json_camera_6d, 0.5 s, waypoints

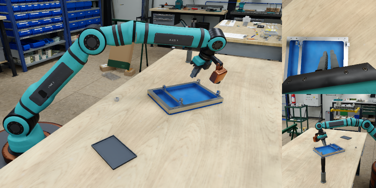R 278 -101 1143, -27 66 71, 80 -26 54, 10. Base. Camera 518, 0 -90 -44
{"arm": {"position": [0.278, -0.101, 1.143], "rotation": [-0.539, -0.709, 0.454, 0.798, -0.258, 0.545], "gripper": 0.010}, "base": [0.000, 0.000, 0.000]}

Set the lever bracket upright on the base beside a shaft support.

{"arm": {"position": [0.278, -0.101, 1.143], "rotation": [-0.540, -0.709, 0.454, 0.798, -0.259, 0.544], "gripper": 0.010}, "base": [-0.055, -0.077, -0.001]}
